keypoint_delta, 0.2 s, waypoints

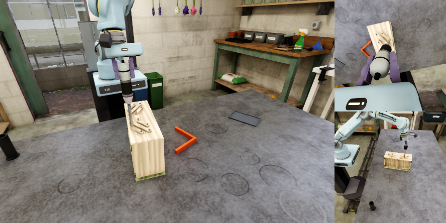R -146 157 516, 8 96 -26, -96 0 -29, 33. Base. Camera 521, -1 48 88, 100 2 0

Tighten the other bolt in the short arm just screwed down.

R501506500488500497512500504
